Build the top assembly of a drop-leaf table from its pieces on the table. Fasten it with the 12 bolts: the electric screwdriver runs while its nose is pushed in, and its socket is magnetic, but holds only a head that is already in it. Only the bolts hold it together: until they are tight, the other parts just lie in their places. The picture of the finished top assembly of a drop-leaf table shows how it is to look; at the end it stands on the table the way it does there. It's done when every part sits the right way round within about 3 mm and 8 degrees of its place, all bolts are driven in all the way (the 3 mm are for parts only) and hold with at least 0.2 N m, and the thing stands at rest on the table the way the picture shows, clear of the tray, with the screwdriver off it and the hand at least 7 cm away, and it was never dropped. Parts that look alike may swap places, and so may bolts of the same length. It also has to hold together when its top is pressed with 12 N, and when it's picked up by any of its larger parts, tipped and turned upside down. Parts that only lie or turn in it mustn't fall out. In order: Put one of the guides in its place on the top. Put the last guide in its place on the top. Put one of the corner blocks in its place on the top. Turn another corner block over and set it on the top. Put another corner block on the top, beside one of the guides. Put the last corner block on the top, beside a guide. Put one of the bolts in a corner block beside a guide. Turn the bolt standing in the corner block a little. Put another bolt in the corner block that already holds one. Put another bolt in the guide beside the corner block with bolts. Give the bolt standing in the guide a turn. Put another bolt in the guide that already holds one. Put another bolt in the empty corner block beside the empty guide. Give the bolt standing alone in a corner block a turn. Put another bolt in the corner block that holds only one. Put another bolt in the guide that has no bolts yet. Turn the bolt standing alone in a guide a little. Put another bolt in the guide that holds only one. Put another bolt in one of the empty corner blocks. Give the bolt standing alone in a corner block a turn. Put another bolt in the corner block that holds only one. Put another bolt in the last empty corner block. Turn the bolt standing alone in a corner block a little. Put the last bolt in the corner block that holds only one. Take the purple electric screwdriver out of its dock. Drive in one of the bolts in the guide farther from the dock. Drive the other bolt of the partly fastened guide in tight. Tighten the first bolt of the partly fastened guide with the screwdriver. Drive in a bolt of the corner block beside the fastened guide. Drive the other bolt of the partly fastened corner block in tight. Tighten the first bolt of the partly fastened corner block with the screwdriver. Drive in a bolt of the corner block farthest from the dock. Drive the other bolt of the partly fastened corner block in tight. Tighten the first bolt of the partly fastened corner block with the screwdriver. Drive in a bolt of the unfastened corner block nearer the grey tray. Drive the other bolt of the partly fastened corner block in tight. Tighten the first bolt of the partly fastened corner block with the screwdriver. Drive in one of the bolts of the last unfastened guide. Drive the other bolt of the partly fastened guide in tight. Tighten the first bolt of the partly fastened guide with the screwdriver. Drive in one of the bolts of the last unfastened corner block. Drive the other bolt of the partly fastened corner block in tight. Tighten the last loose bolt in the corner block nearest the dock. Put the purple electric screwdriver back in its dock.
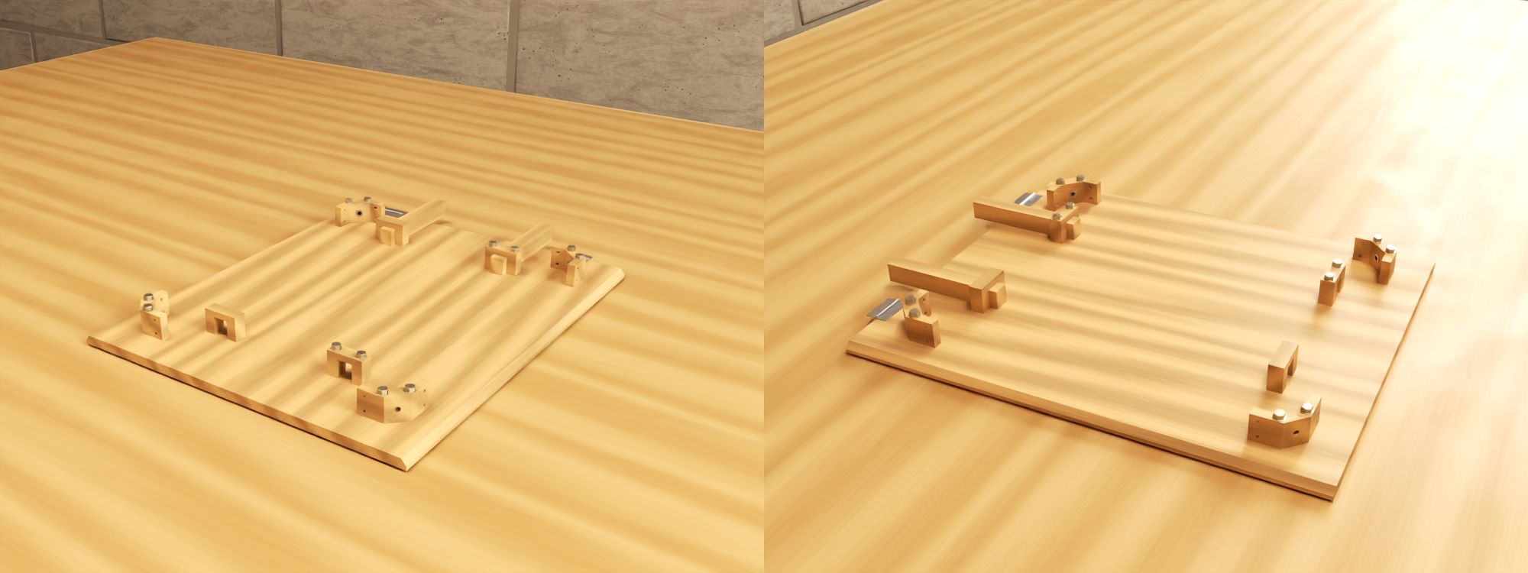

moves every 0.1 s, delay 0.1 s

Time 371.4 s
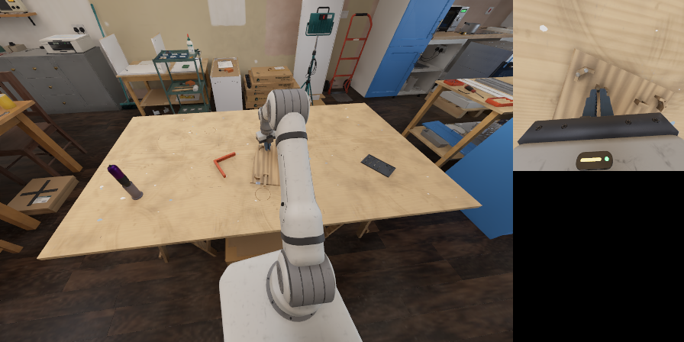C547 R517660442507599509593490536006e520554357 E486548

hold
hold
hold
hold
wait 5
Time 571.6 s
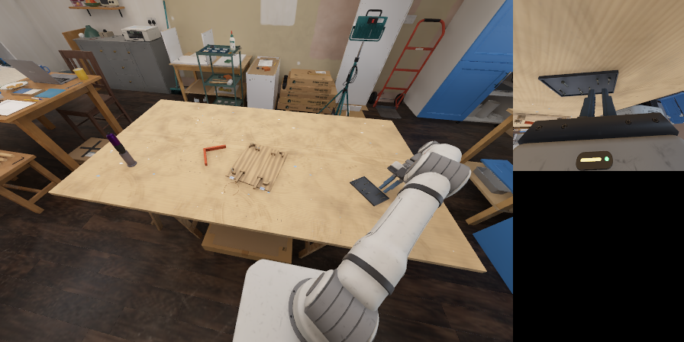C547 R645659369441577474541500409012e614581325 E510548

R501512500500498500500
R500510500
R499508499
R500507499
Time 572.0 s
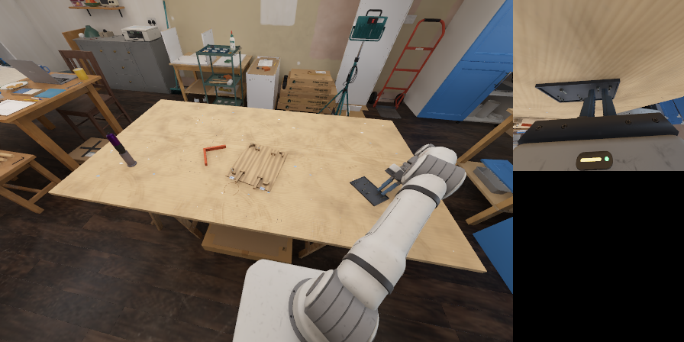C547 R645663369442577473543500410012e615584326 E510548

R500504500
R500502500
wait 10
R500502500500500500488
hold
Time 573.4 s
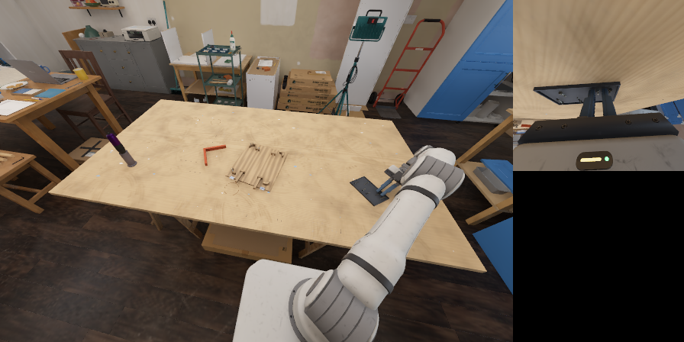C547 R645665368442577473543500410012e615585326 E510548

hold
hold
hold
hold
hold
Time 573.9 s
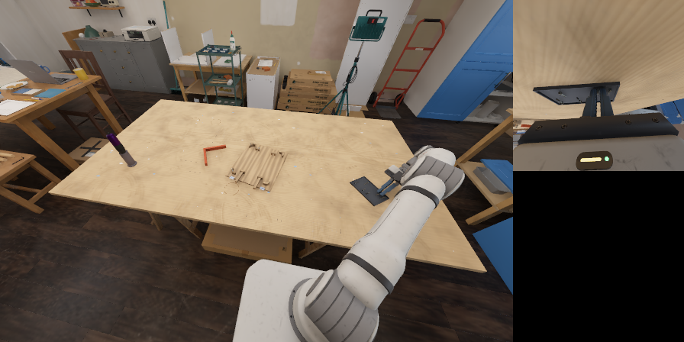C547 R645665368442576472543500410006e615585326 E510548

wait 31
R499499501
R498491501
R493483502501500498500
R477482504502500494500
R460488506503500491500
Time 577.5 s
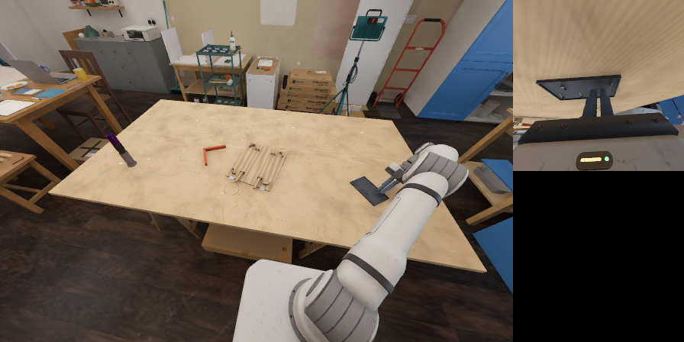C547 R643661369443578473543500410006e613581325 E510548

R450494508504500488500
R448497509504501488500
R447498510504501488500
R447498510505500488500
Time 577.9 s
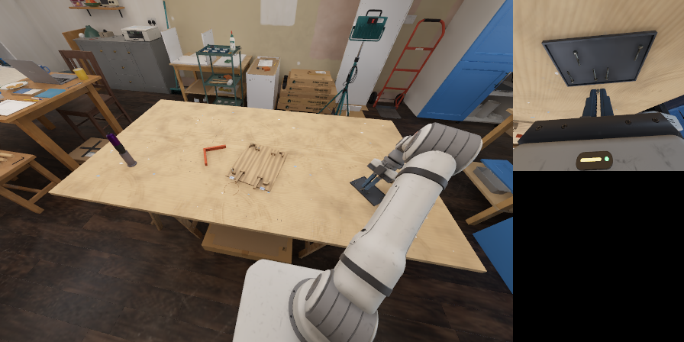C547 R623658372456587478542498409006e600560325 E510548

R448498510505500487500
R449498509505501487500
R449498510505501488500
R448498510505500488500
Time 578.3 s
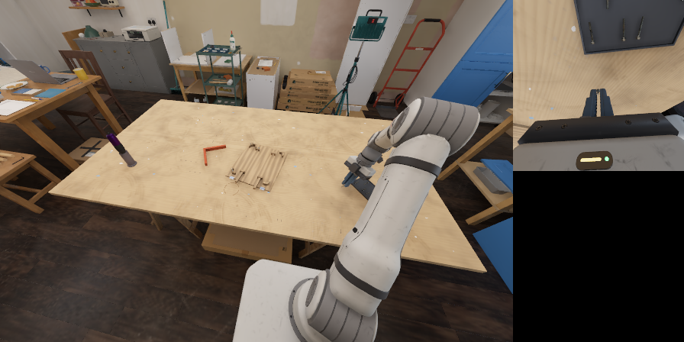C547 R602658376473595484541496409006e583545323 E510548

R448497510504500488500
R448497510504501488500
R449497510505501488500
R448497510505500488500
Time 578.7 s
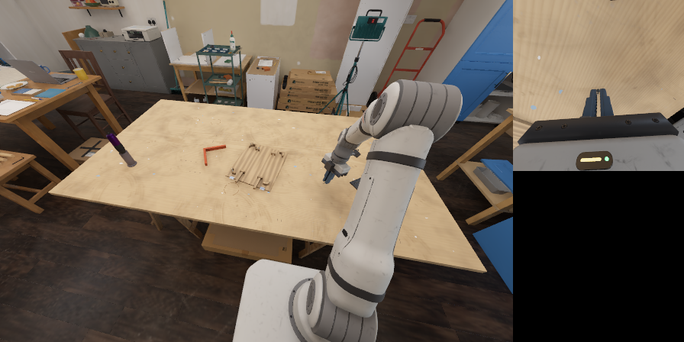C547 R581657380489599490539495408006e566536321 E510548

R448497510505500488500
R448497510505500488500
R448497510505501488500
R448497510505501488500
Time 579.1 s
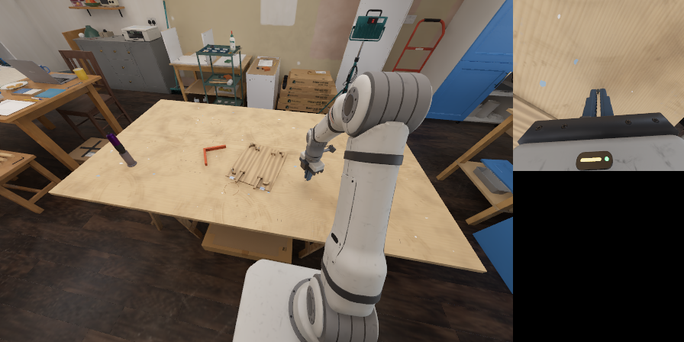C547 R559656384507600497538495408006e551532320 E510548

R448497510505501488500
R448497510505500488500
R448497510505500488500
R449497510505501488500
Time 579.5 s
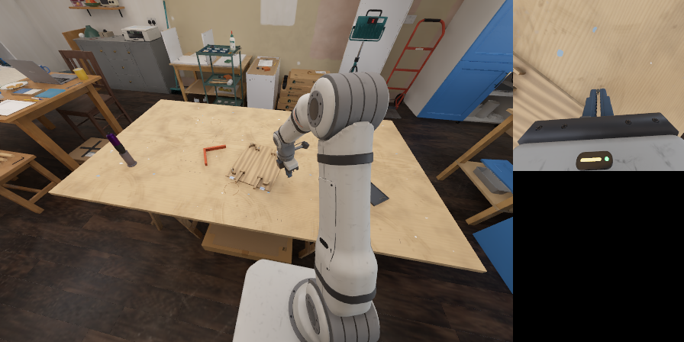C547 R538654388524597504537495407006e536532320 E510548

R448497510505501488500
R448496510505500488500
R447496510505500488500
R447495510505501489500
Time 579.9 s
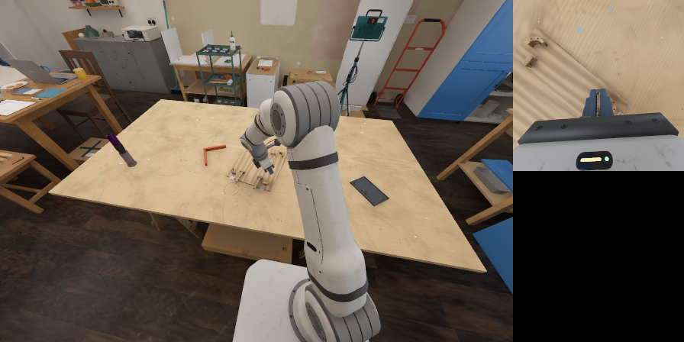C547 R519653392538592509535495407006e521537322 E510548

R447495509506501488500
R448495509506500488500
R448496509505500488500
R450497509505500489500
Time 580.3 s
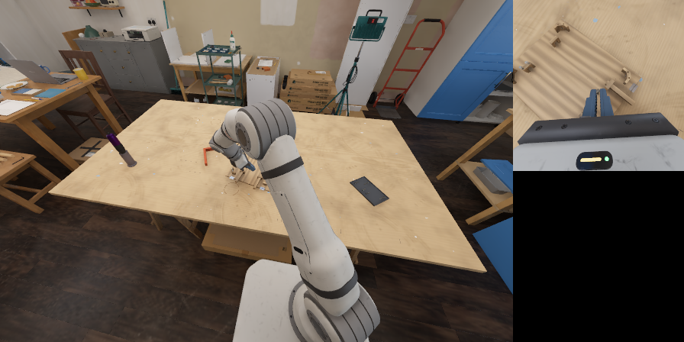C547 R498651396553583516534496406006e504546324 E510548

R455500508505500490500
R463503507504500491500
R476509505502500494500
R488512503501500497500
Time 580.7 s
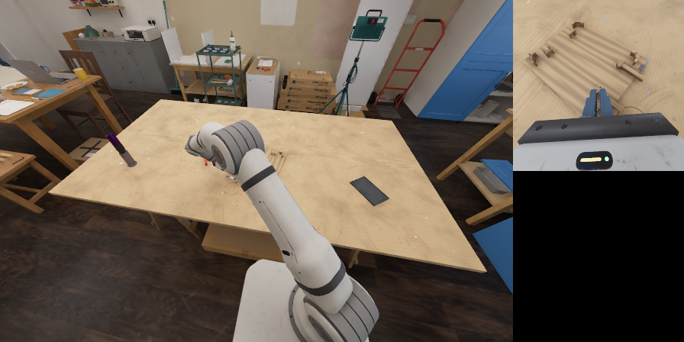C547 R478651399566572520533497406006e490559326 E510548

R496509501
hold
hold
hold
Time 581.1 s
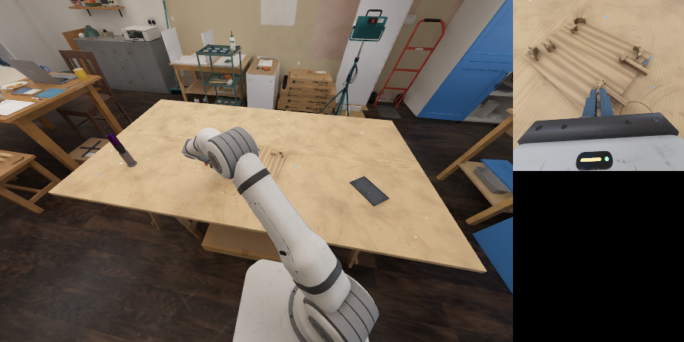C547 R476654400567571521533497406006e487564327 E510548

hold
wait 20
R503499500499501499500
R506499501498503499500
R509500503497504499500
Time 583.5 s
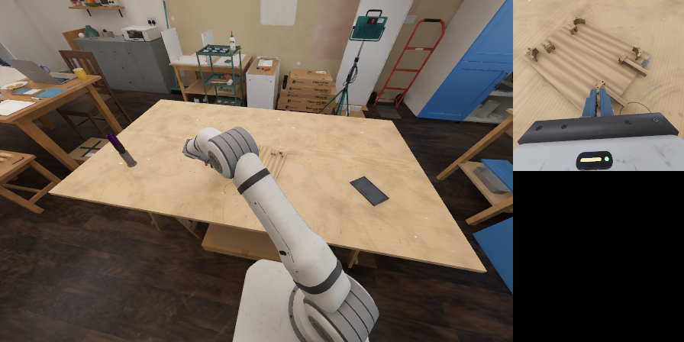C547 R476654400567571520532496405006e487564327 E510548

R509500503497503499500
R507499503497502499500
R505499502498502499500
R504501502
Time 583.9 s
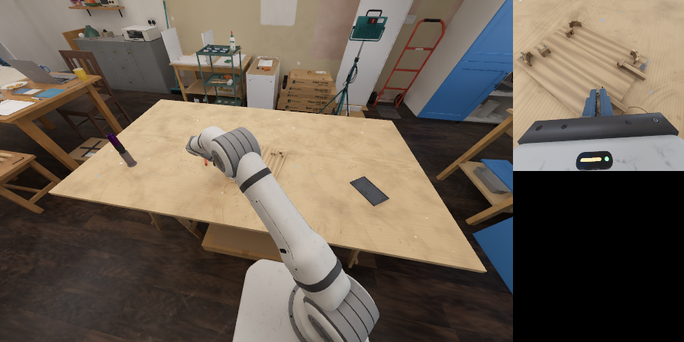C547 R480654401569571514528492404006e488565330 E510548

R502502501
R500502499
R499502499
R500503500
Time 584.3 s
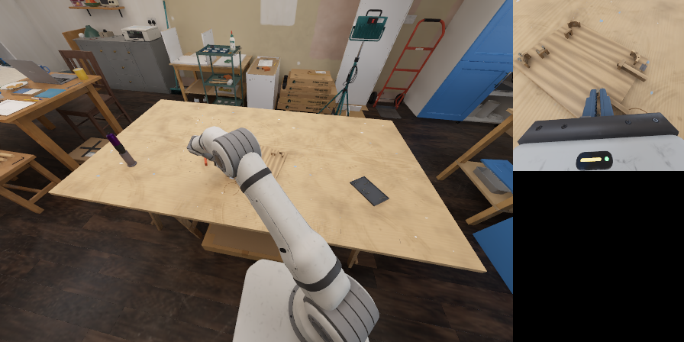C547 R480654401569571513527491404006e489566330 E510548

hold
R500502500
hold
R500502500
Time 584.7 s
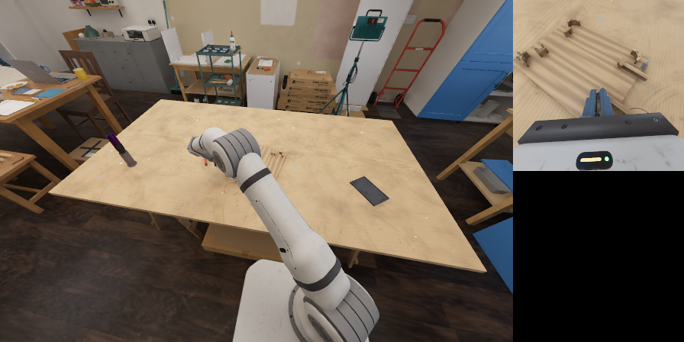C547 R480655401569571513527491404006e488567331 E510548

R500502500
R500502500
hold
hold
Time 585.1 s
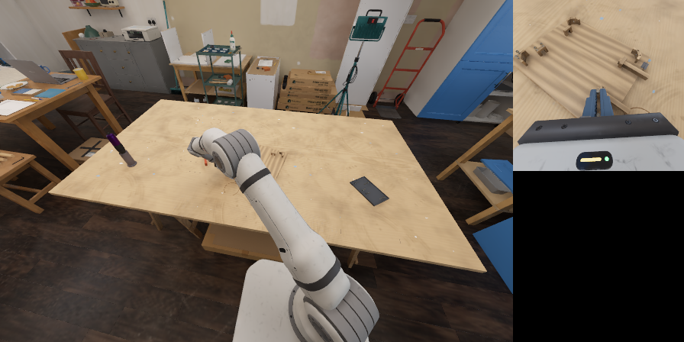C547 R480656401569571513527491404006e488568331 E510548

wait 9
R500503500
R500505500
R500506500
R500505500500500500514
R500503499500500500507
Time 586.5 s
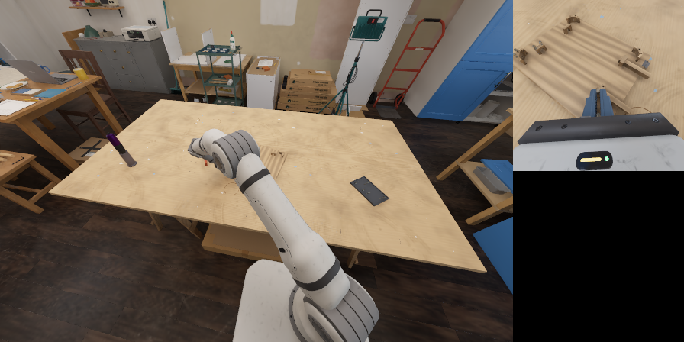C547 R480658401569571513527491404006e488568331 E510548

hold
R500500500
R500499500
R501495500
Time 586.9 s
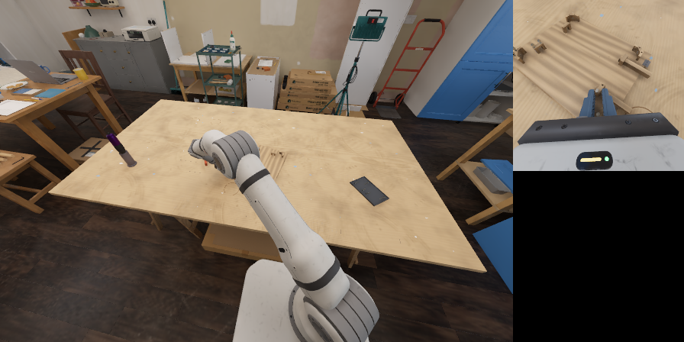C547 R480659401569571513527491404013e488569331 E510548

R501491499
R500490500499500503500
R499492500498500507500
R499495500497499513500
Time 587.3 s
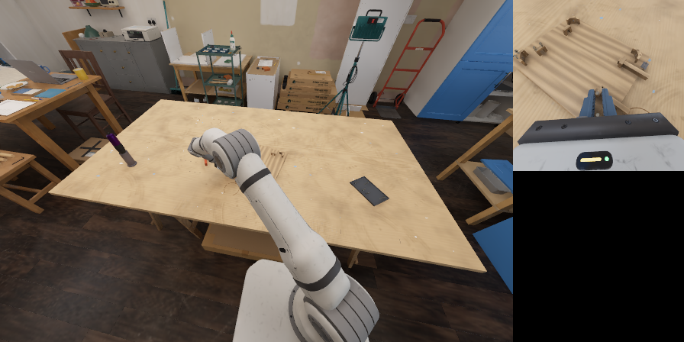C547 R480656401569572513527491404013e489567331 E510548

R499498500497499516500
R500500500496499518500
R500501500496499519500
R500500499496499519500
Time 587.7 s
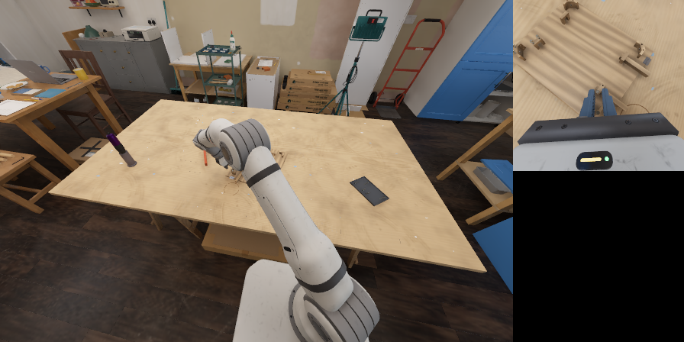C547 R480655401552585510530493405013e495559330 E510548

R499500499496499519500
R499500500496499519500
R500500500496499519500
R500500500496499519500
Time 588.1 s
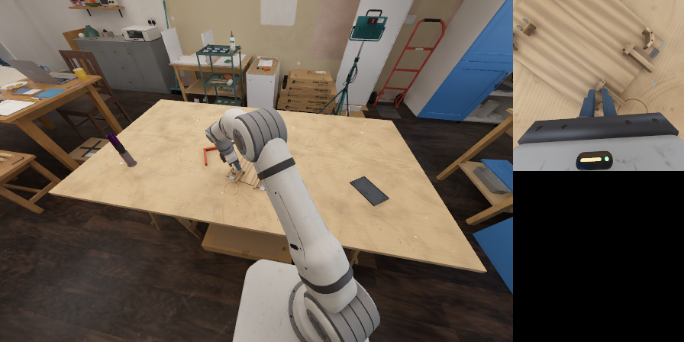C547 R480656401528596506533496406013e503552329 E510548

R500500500496499518500
R500500500497499515500
R500499500498499511500
hold
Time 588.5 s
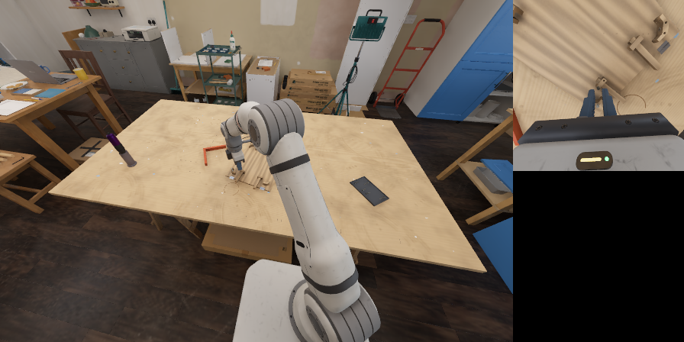C547 R480656401504600501535499406013e511548329 E510548

hold
hold
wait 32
R500502500
R500505500
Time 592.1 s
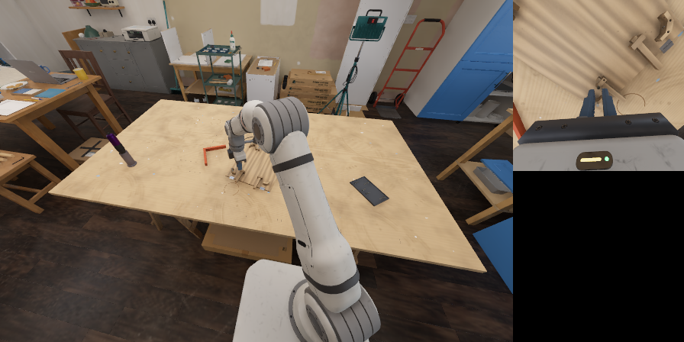C547 R480656401500600500535500407013e512547330 E510548

R500507500
R501507500
R501506499
R500504499
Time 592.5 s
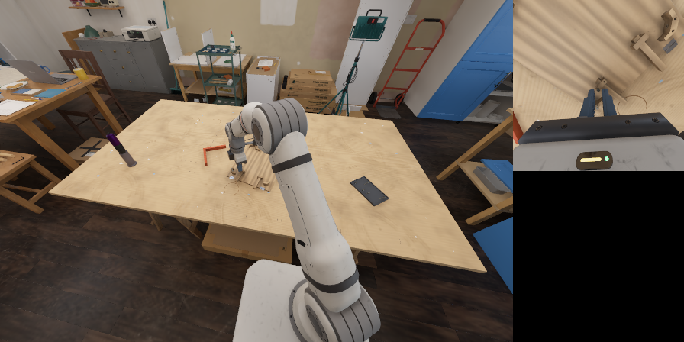C547 R480658401500600500535500407013e512548330 E510548

R499502500
hold
R500500500
R500500499499500500487
hold
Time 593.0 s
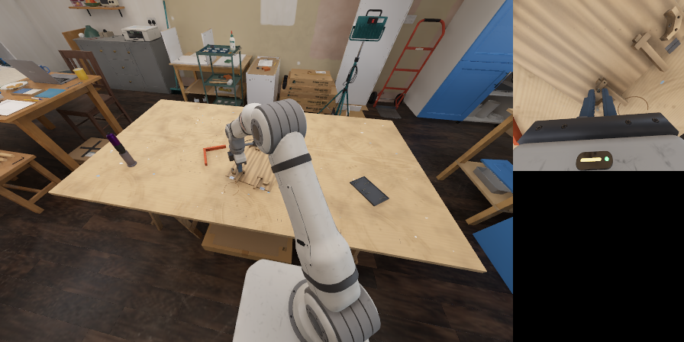C547 R480659401500600500535500407013e511549331 E510548

hold
hold
hold
hold
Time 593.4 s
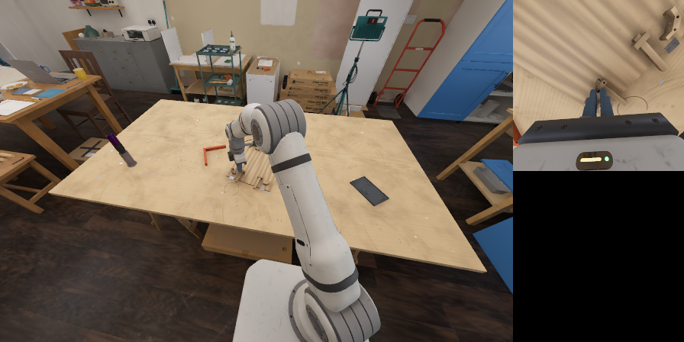C547 R480659401500600499535499407006e511549331 E510548

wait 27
R500500500499500496500
R500500500498500492500
R499501500498500493500
R500501500
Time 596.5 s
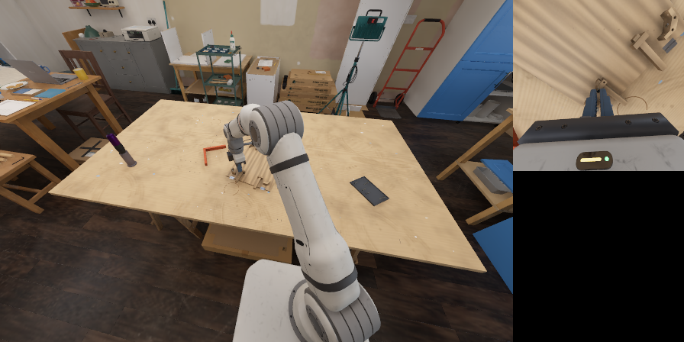C547 R480659401503600498535497407006e510551332 E510548

hold
hold
hold
R499501500
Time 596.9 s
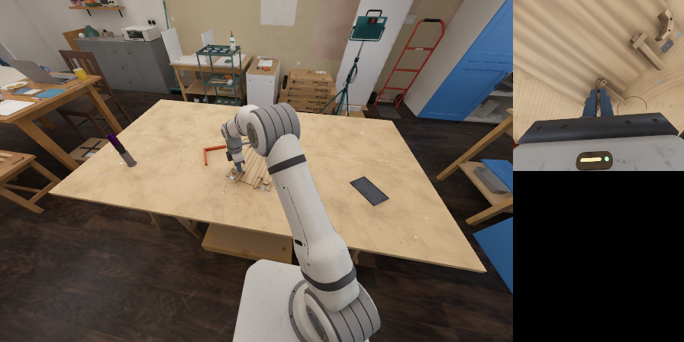C547 R480660401507600497535495407006e509551332 E510548

hold
R499501499
hold
R500501499
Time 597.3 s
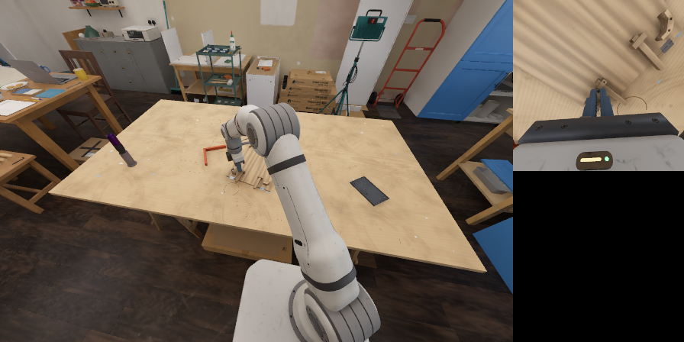C547 R479660401507600497535494407006e509552332 E510548

hold
R501501500
hold
R501501501
R500501501
